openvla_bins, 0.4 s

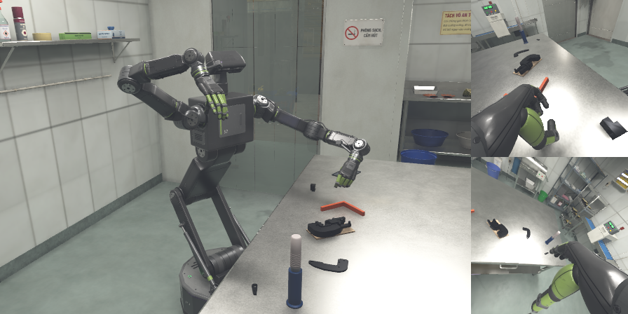R -73 -159 1448, 2 96 29, 63 22 -75, 96, tips 15 -12 123, 21 106 124, 4 106 125, -13 107 122, -28 104 102. L 471 138 1849, -36 83 42, 39 -28 88, 13, tips 17 -27 106, 17 -67 108, 7 -44 74, -10 -40 66, -22 -39 60. Base. Camera 749, -2 -95 -30

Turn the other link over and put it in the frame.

128 128 128 128 128 128 255 128 128 128 128 128 128 128 128 128 128 128 128 128 128 128 128 128 128 128 128 128 36 128 128 128 128 128 128 128 128 128 128 128 128 128 128 128 96 218 108
